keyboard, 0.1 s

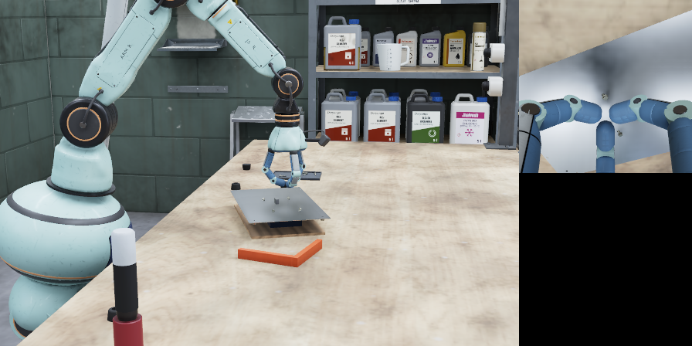R 64 410 1742, 0 100 -1, -64 -1 -77, 10, tips 0 -13 132, 11 6 132, -11 6 132. Base. Camera 1244, 0 21 98, 100 1 0

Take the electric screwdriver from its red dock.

> r5
